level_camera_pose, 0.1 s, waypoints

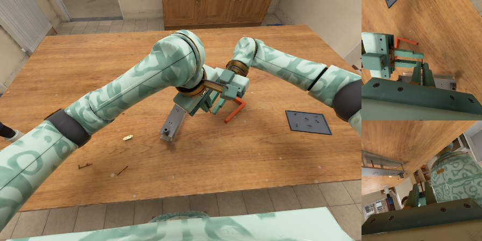R 96 375 286, -54 45 -71, 74 -15 -66, 16. L 75 350 275, 38 90 21, -62 42 -66, 6. Base. Camera 515, 0 84 54, 100 0 0
R524594321446545429574485434016 L519587319538590521438542434006 B500500500

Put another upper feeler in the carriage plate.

R524594322446545429574485434013 L519587319539590521438543434000
